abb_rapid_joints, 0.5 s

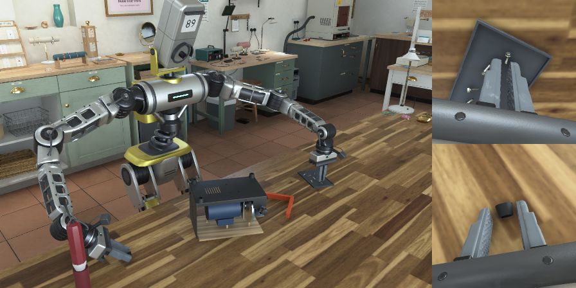R joints 41 78 -78 70 -26 60 -115, 385 -427 776, 27 71 -65, 93 -36 0, 31. L joints 63 55 -74 64 -101 77 -5, 499 436 786, 0 -1 -100, -23 -97 1, 9. Torso joints 389. Base. Camera 1279 -859 1531, -69 62 -38, 67 75 0
T_ROB_R: MoveAbsJ [40.9,78.3,-78.0,69.9,-26.5,60.1,-115.0], vmax, fine, tool0;
T_ROB_R: g_MoveTo 30.5;
T_ROB_L: MoveAbsJ [62.9,55.1,-74.2,63.6,-100.6,77.1,-5.4], vmax, fine, tool0;
T_ROB_L: g_MoveTo 9.2;
Set_torso [388.8];
Set_base [0.0,0.0,0.0];

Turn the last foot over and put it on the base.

T_ROB_R: MoveAbsJ [40.8,77.9,-77.8,69.0,-25.9,61.0,-115.8], vmax, fine, tool0;
T_ROB_L: g_MoveTo 9.6;
